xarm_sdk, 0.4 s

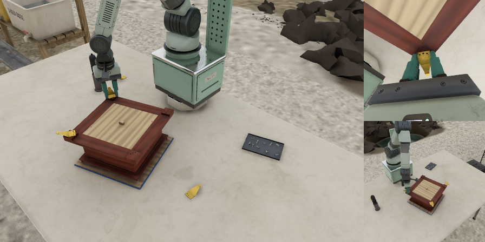R 347 -99 921, 0 0 -100, 90 -43 0, 28. Camera 862 762 1583, -56 -52 -64, -68 73 0
arm.set_servo_cartesian([347.3, -98.7, 921.4, -179.9, 0.2, 64.6])
arm.set_gripper_position(256)

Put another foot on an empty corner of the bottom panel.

arm.set_servo_cartesian([347.3, -98.8, 921.4, -179.9, 0.2, 64.6])
arm.set_gripper_position(392)
